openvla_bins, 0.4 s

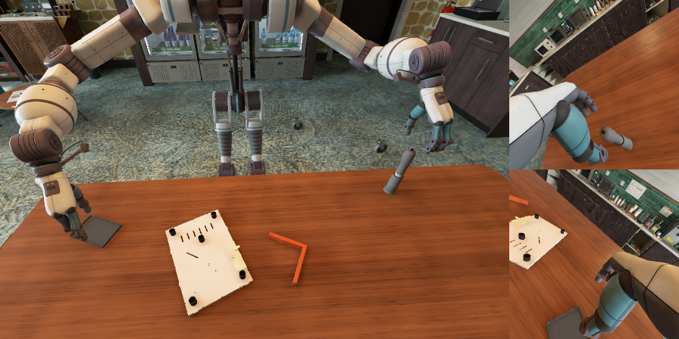R -527 162 709, 3 73 68, 39 62 -68, 60, tips 21 3 153, 22 113 154, 8 54 93. L 562 -104 780, 6 69 73, -31 -68 67, 79, tips 21 -8 153, 34 -108 154, 9 -108 154. Base. Camera 1487, -2 -73 -68

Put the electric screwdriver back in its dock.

done
